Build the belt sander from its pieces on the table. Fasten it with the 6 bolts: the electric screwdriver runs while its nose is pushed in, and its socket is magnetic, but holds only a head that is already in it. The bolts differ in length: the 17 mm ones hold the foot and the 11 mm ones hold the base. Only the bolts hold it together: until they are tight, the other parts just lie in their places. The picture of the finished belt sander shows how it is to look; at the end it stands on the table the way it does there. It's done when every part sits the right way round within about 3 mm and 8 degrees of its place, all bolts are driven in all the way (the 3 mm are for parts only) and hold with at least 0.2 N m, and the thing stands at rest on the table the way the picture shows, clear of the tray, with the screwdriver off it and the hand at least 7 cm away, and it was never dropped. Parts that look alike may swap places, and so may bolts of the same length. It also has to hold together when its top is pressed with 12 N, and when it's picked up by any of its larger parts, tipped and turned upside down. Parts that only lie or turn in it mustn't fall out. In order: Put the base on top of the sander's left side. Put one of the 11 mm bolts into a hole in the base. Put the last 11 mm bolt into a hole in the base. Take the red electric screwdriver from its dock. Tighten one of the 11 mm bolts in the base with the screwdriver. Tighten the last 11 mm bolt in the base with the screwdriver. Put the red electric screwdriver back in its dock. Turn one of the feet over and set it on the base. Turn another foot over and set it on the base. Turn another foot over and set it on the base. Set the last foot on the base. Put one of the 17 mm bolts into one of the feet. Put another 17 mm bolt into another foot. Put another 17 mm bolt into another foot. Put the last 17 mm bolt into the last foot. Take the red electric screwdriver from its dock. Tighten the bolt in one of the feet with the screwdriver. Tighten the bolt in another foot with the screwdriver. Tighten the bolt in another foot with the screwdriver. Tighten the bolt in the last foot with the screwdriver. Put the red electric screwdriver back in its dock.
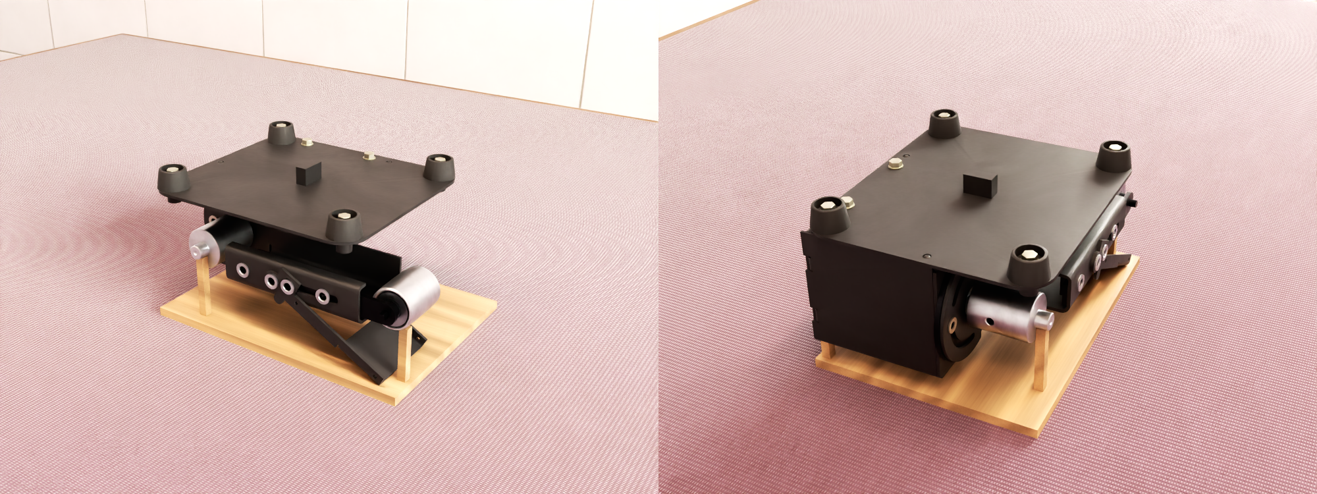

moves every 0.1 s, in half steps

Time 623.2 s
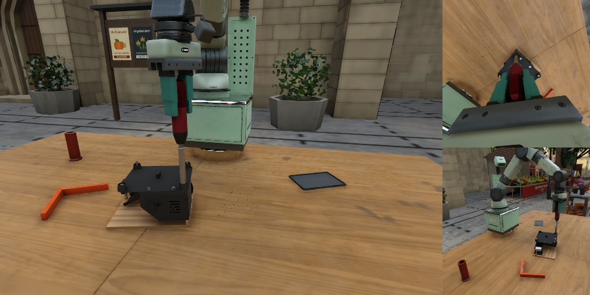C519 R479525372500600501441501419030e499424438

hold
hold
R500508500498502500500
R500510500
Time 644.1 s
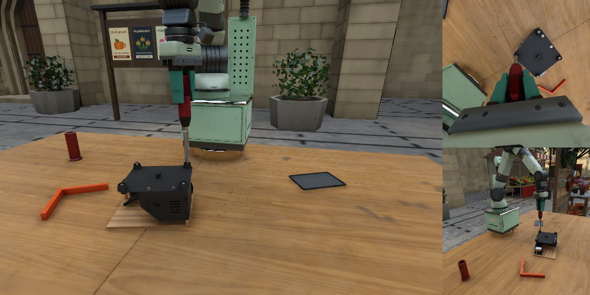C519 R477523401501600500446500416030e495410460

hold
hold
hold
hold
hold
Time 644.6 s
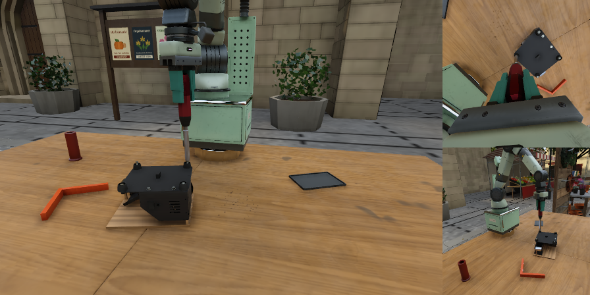C519 R478523401501600500446500416030e495410460

hold
hold
hold
hold
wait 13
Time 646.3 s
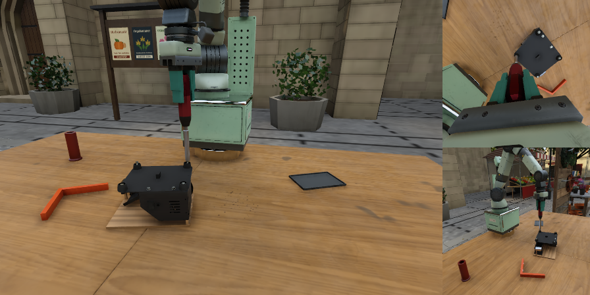C519 R478523401501600500446501416030e495410460

hold
hold
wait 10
R500502500
R500500500
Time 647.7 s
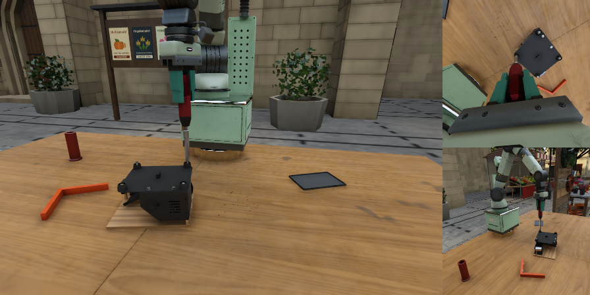C519 R478523401501600500446501416030e495410460

hold
hold
hold
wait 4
R500502500
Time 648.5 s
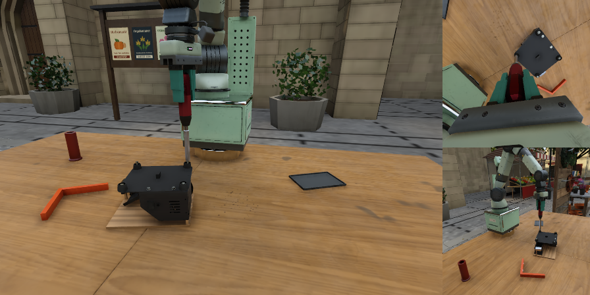C519 R478522401501600500446500416030e495410461

hold
hold
hold
R500496500
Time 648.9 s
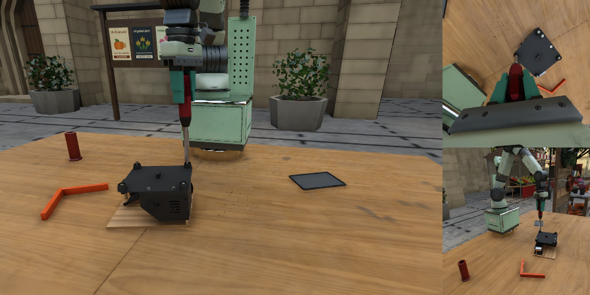C519 R478523401500600500446500416030e495410460

hold
hold
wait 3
R502498500
hold
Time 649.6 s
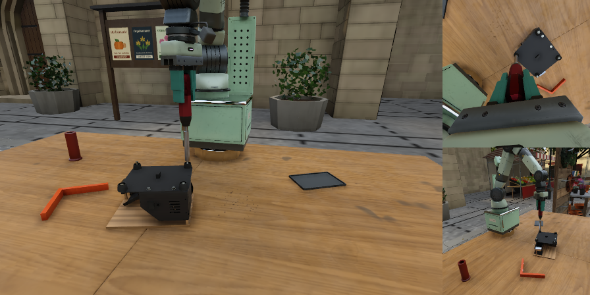C519 R478522401500600500446500416030e495410461

hold
hold
hold
hold
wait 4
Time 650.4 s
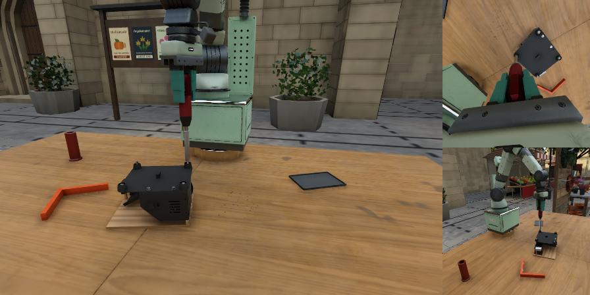C519 R478522401500600500446500416030e495410461

hold
R502498500
hold
hold
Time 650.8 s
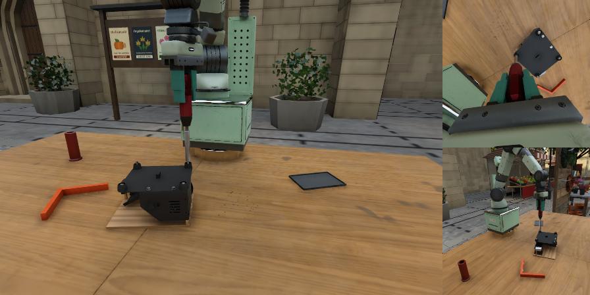C519 R478522401500600500446500416030e495410461

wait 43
R500500500
R498500500
R498502500
hold
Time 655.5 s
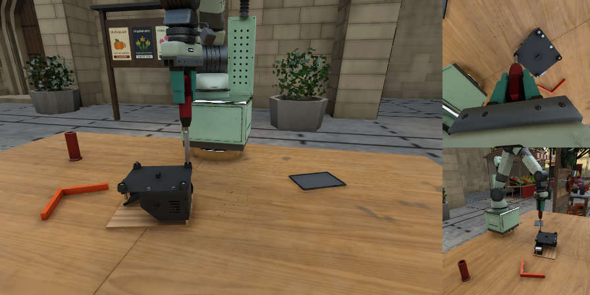C519 R478523401500600500446500416030e495410460

R500502500
R500502500
hold
hold
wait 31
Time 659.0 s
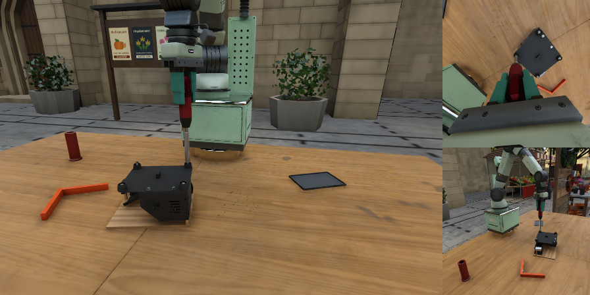C519 R478523401500600500446500416030e495411460

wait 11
R500502500
R500504500
R500506500
R500508500
hold
hold
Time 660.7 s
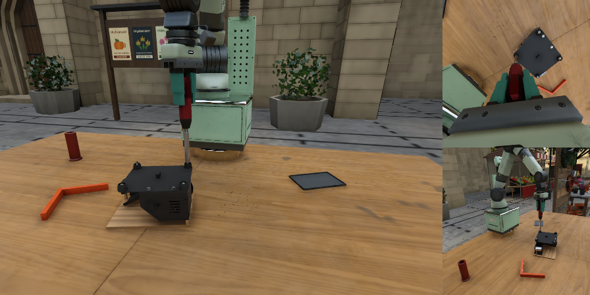C519 R478524401500600500446500416030e495411459

R502506500
R502508500
hold
hold
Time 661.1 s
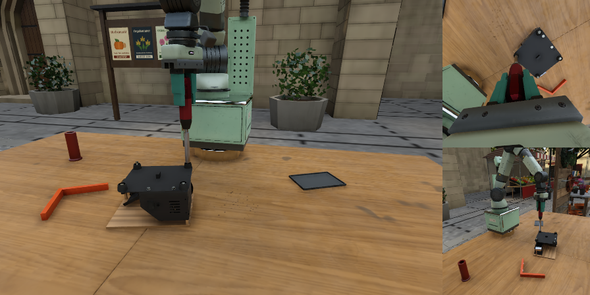C519 R478524401500600500446500416030e496411459

R500506500500502500500
R500508500
hold
hold
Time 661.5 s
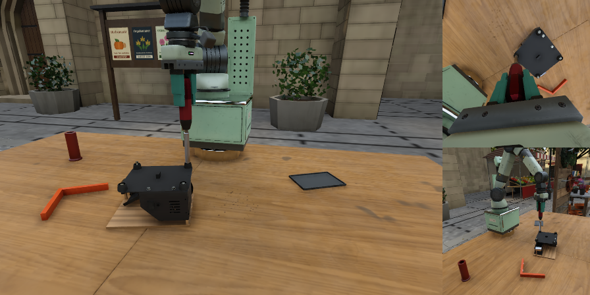C519 R478525401500600500445500417030e496411459

R500506502
R500508502
hold
hold
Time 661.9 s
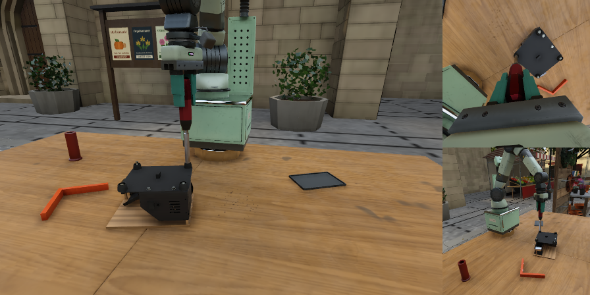C519 R478525401500600500445500417030e496411459

hold
R500508500
hold
hold
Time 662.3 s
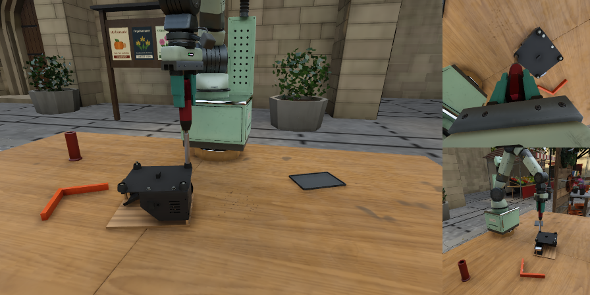C519 R478525401500600500445500417030e496411458

hold
R502508502500502500500
hold
hold
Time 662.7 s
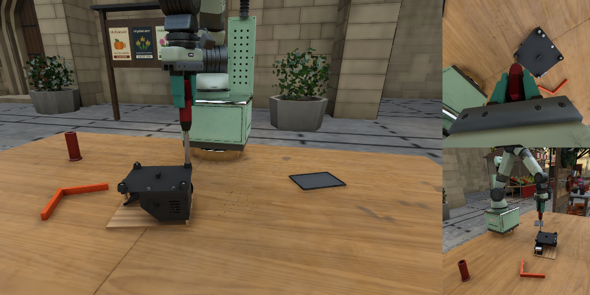C519 R478525401500600500444500417030e496411458

R500508500500500500500
hold
hold
hold
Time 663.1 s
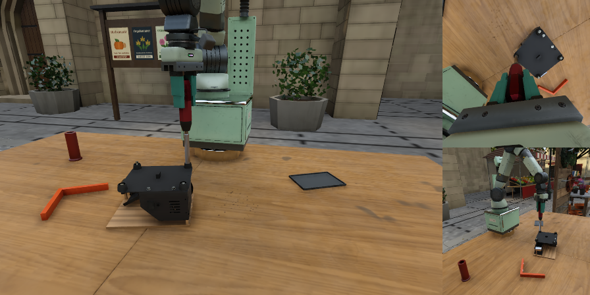C519 R478526401500600500444500417030e496411458

hold
hold
R500508502
hold
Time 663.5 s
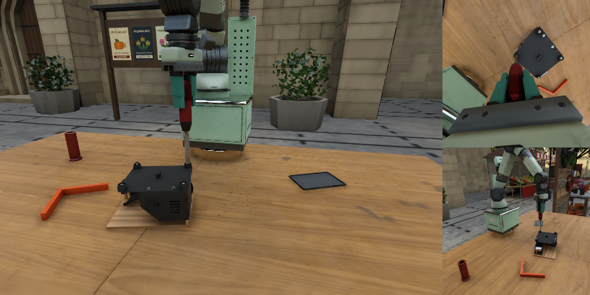C519 R478526401500600500444500417030e496411458

hold
R502508500500502500500
hold
hold
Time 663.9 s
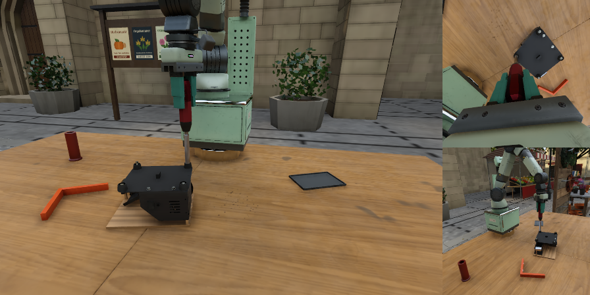C519 R478526401500600500444500417030e496411458

R500498500500500500500
hold
hold
hold
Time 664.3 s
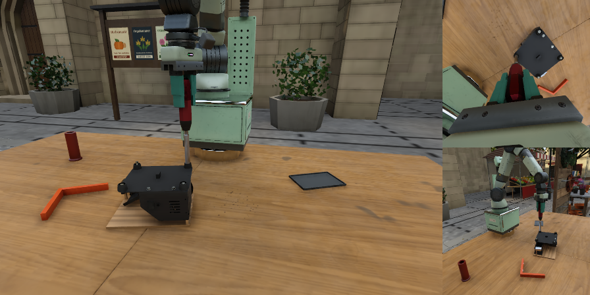C519 R478525401500600500444500417030e496411458

hold
hold
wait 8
R500498502
R500492502
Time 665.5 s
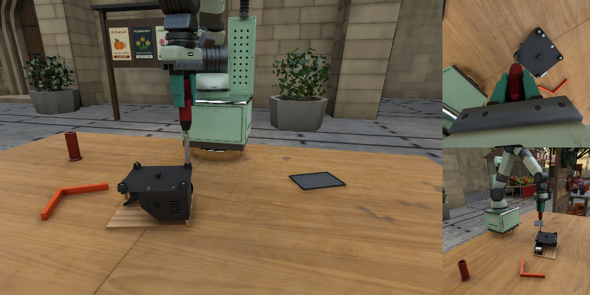C519 R478525401500600500444500417030e496411459

R498478500
R488460498
R461448493
R431450487
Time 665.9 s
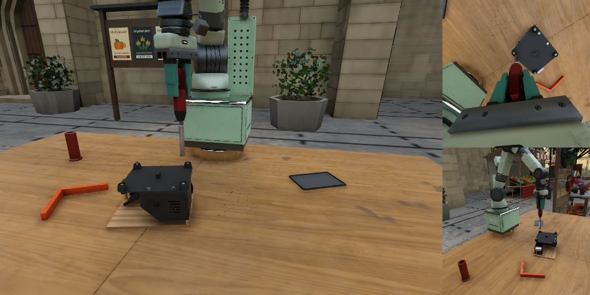C519 R473517400500600500444500417030e494410462

R411462484500498500500
R404480482
R401502484
R405518485
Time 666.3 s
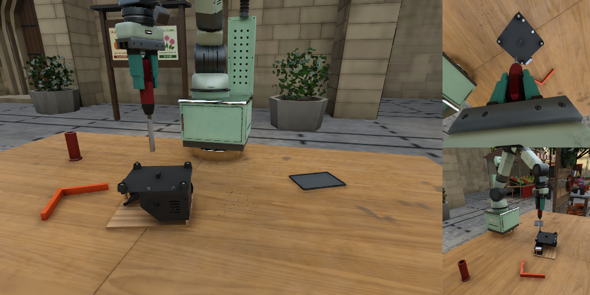C519 R454515397500600500445500416030e489411457

R417526489
R433524490498498500500
R457516492
R472508495
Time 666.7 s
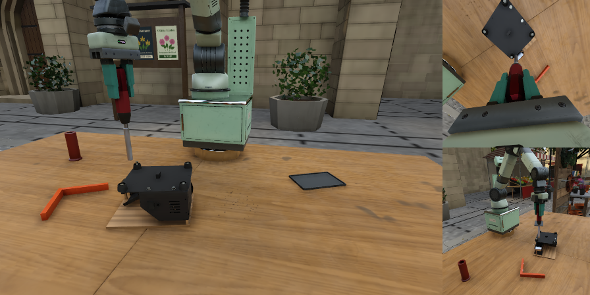C519 R441519395500600499446500416030e483416450

R488504498
hold
hold
hold
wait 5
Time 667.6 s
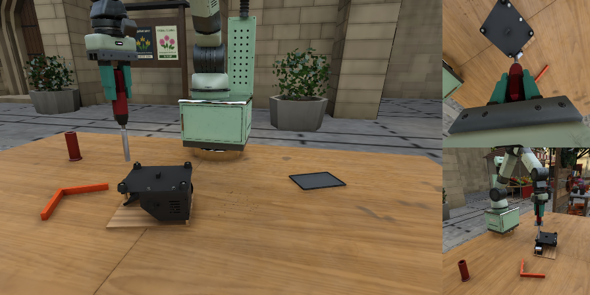C519 R440520395500600499446500416030e482416449

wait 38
R502498502
R508498510
R513498517
R517498519
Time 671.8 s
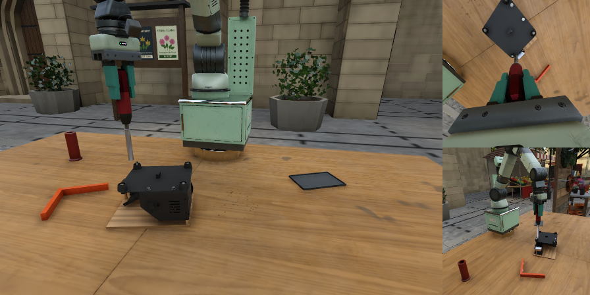C519 R442520396500600499446500416030e483415450

R515498519
R512498514
R506498509
R503502505
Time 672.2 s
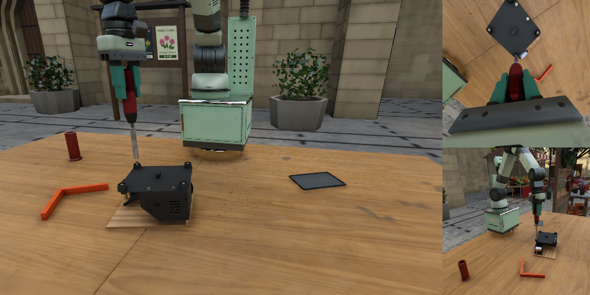C519 R444520399500600499446500416030e484414453

R500506502
R500508500
R500508500
R500506500
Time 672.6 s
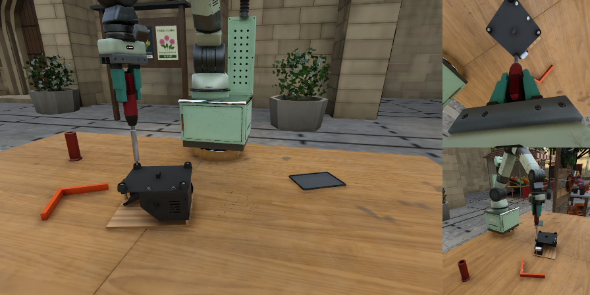C519 R444522400500600499446500416030e484414452

R500506500
R500506500
R500506502
R500506502
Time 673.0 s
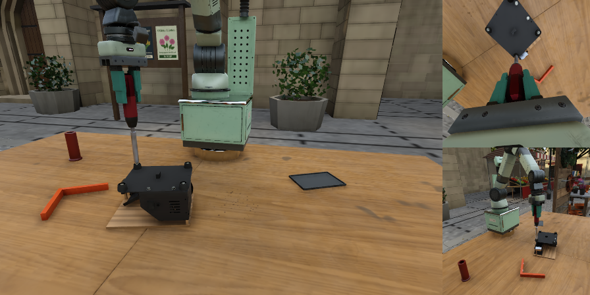C519 R444523400500600499446499416030e483415452

R502508502
R502508500
hold
R500506502
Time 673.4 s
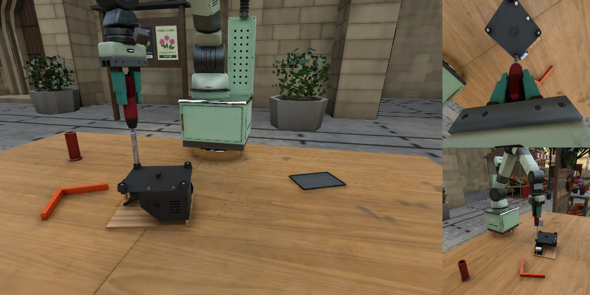C519 R444523400500600499446499416030e483415452

R500506502
hold
hold
R500500500
R500496500
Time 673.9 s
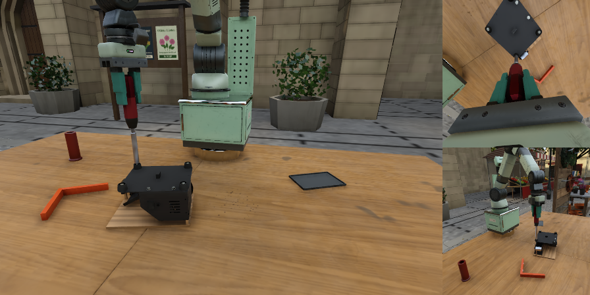C519 R444524400500600499446500416030e483415451

R500494500
R500494500
R500492498
R500492500
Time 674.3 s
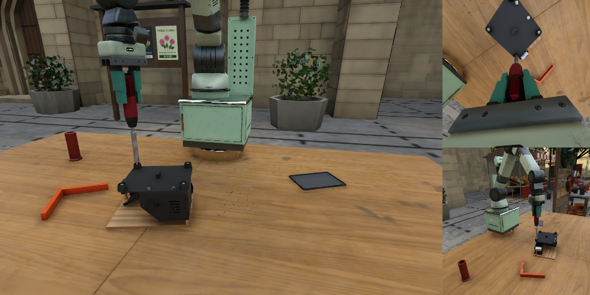C519 R444523400500600499446500416030e484415452

R500496502
R501498504
hold
R500500500
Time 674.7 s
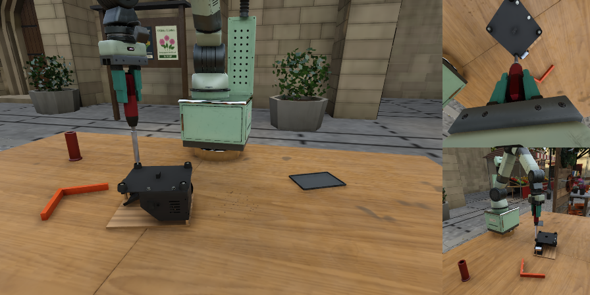C519 R444522400500600499446500416030e484414452

R498502500
R500504500
R500502500
R500502500
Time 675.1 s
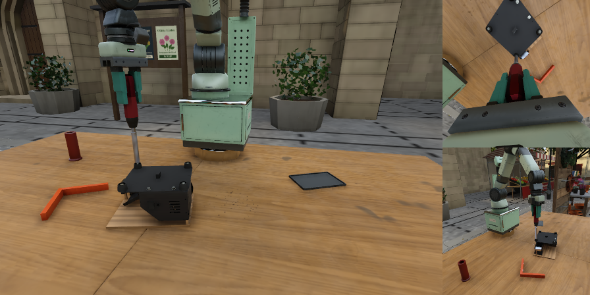C519 R444523400500600500446500416030e484415452

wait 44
R500500498
hold
R501500496
R501500496
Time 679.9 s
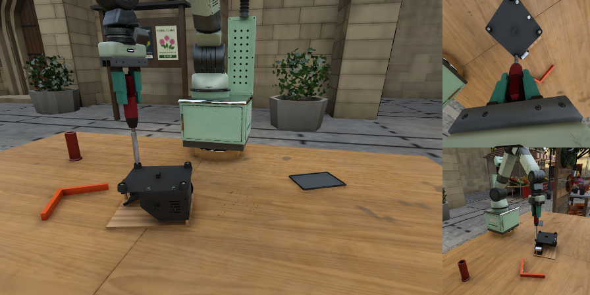C519 R444523400500600500446500416030e484415451

hold
hold
hold
R500498500500500500500
hold
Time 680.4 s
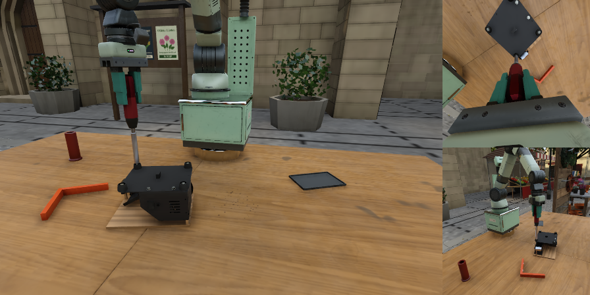C519 R444523400500600500446500416030e484415451

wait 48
R500500500
R500504500
R500508500
R500510500
hold
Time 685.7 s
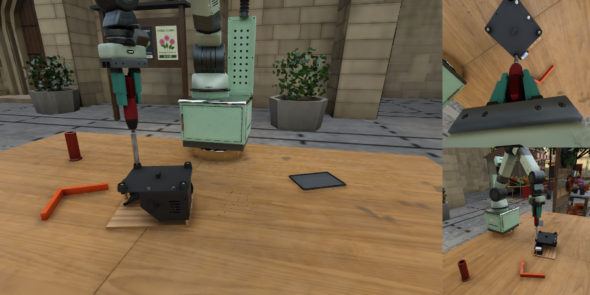C519 R444524400500600500446500416030e483415451

R500508500
hold
hold
R500508500
